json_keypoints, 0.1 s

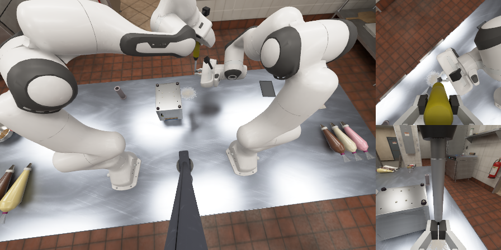R 525 -130 217, 25 96 -16, 97 -25 0, 2. L 529 -121 426, 34 -33 -88, -71 -71 0, 32. Camera -102 -6 889, 39 -4 -92, -11 -99 0
{"right": {"points": [495.4, -244.2, 236.3, 514.6, -126.8, 217.5, 535.5, -132.2, 217.4]}, "left": {"points": [489.1, -81.2, 531.4, 511.0, -139.8, 425.7, 547.8, -102.8, 425.7]}}

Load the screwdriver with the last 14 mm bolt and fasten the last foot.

{"right": {"points": [495.6, -244.3, 237.4, 515.5, -126.9, 219.1, 534.9, -131.9, 219.0]}, "left": {"points": [489.4, -81.1, 528.0, 522.3, -128.3, 422.2, 536.5, -114.1, 422.2]}}
